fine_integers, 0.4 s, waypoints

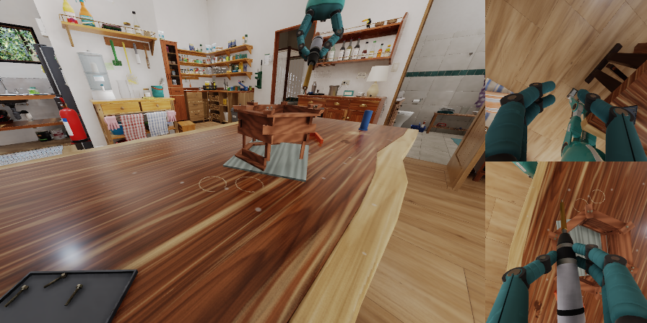R 406 -561 324, -8 29 -95, 94 34 3, 20, tips 0 -20 145, 12 17 146, -12 18 146. L 419 524 291, 0 0 -100, 55 -83 0, 33, tips 0 26 146, 12 -24 147, -12 -24 146. Base. Head -44 25. Camera 170 -64 242, 65 -63 -42, -70 -72 0
40622,-56052,32439,-16581,-23707,-2938,2035,0,-1968,14489,1151,1725,14629,-1152,1830,14607,41937,52360,29120,30064,9074,-53,3314,0,2599,14583,1151,-2437,14711,-1152,-2412,14629,0,0,0,-7691,4347

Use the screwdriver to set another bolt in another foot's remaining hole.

47374,-60768,36154,-16632,-27906,24,578,0,540,13284,1151,-72,13923,-1152,-488,13579,41909,52401,29189,30044,9072,-33,3306,0,2592,14586,1151,-2447,14705,-1151,-2401,14634,-8,7,0,-7688,4347
